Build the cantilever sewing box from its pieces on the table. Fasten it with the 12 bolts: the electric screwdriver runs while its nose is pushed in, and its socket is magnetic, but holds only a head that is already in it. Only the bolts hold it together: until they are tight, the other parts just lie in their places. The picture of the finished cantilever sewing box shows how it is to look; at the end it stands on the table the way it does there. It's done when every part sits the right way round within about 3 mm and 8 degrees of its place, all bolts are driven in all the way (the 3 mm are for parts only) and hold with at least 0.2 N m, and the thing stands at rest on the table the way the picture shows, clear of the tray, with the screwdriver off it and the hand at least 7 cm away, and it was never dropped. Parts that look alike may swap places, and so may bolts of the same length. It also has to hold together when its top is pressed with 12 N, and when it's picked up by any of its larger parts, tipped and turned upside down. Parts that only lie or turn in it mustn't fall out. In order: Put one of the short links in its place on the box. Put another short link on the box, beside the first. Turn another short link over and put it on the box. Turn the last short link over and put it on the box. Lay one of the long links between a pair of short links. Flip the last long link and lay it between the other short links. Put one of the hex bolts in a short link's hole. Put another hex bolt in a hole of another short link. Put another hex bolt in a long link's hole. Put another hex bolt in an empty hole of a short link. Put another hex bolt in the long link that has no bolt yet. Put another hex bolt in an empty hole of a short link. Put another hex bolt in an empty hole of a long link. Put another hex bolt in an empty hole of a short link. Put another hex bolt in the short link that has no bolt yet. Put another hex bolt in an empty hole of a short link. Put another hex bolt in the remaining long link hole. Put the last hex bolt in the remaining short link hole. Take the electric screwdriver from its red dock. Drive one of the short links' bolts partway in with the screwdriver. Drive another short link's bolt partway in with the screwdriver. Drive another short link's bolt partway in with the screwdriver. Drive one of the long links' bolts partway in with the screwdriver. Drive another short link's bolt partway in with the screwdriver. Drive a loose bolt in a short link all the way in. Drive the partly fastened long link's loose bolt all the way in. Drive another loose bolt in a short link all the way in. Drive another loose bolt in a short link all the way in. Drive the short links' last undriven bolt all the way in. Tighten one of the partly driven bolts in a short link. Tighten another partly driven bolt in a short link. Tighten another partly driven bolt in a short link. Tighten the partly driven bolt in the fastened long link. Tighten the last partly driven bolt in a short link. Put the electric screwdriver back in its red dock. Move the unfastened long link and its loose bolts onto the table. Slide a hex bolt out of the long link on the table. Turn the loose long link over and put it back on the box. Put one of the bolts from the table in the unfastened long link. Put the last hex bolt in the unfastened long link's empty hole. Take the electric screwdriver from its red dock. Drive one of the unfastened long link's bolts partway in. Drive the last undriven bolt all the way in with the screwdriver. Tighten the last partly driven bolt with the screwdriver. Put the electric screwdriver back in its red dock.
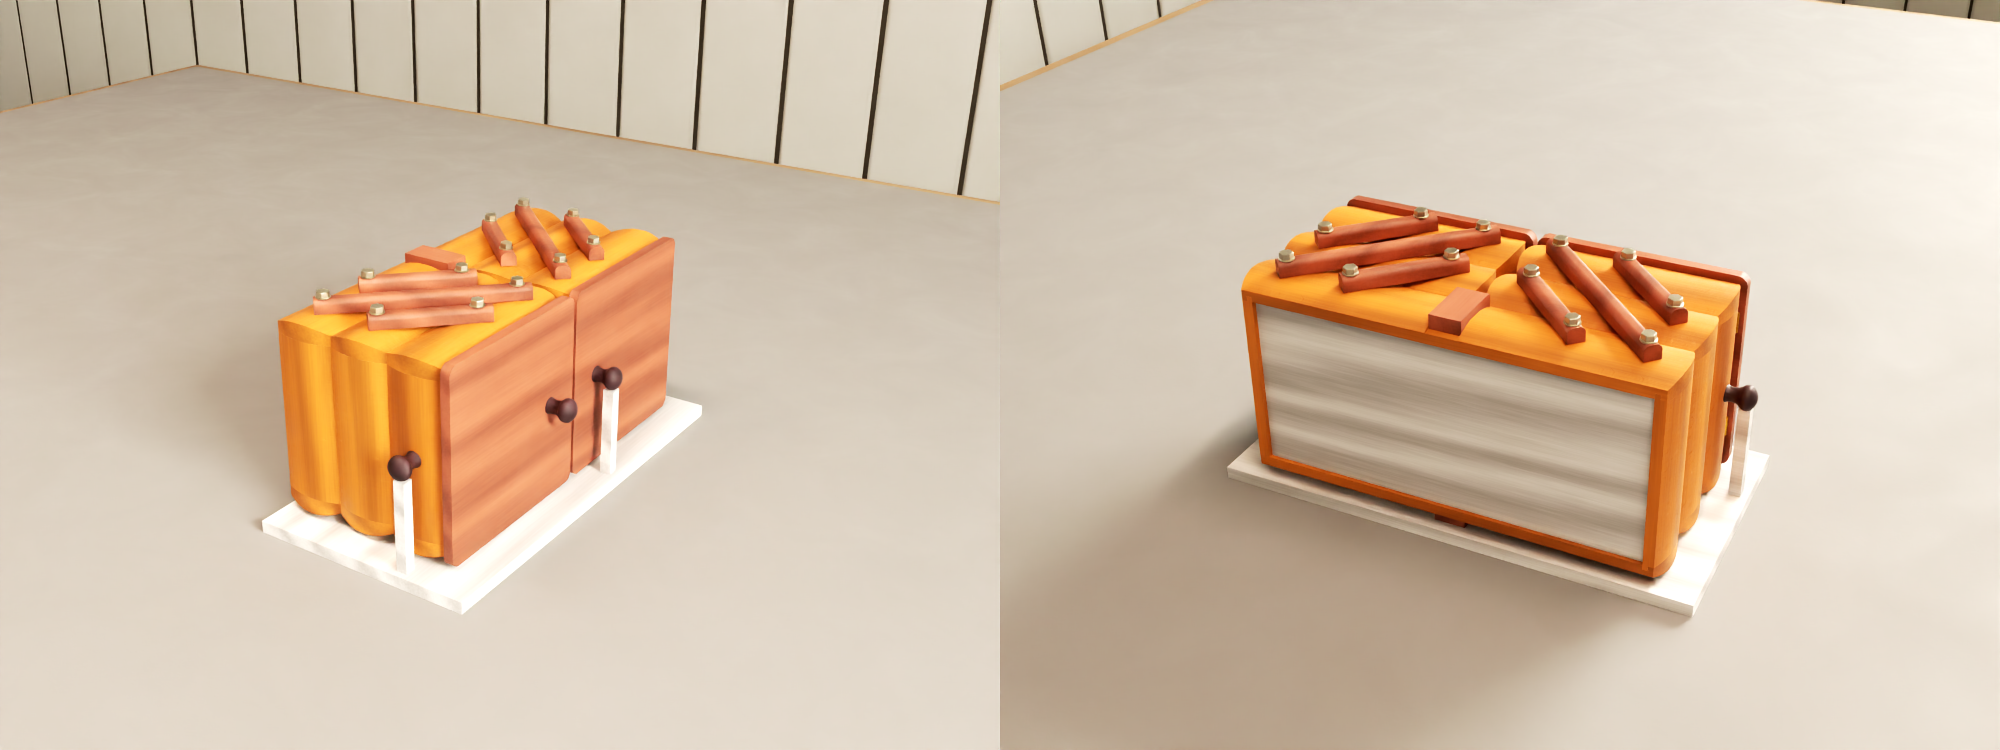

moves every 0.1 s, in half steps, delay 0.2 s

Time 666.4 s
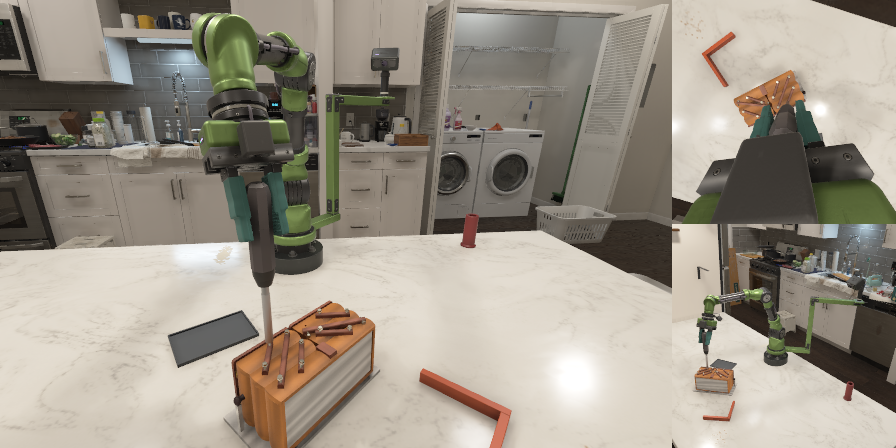C519 R478539342519594471416500446033e478483436

R500508502
R502510502
R502512500
hold
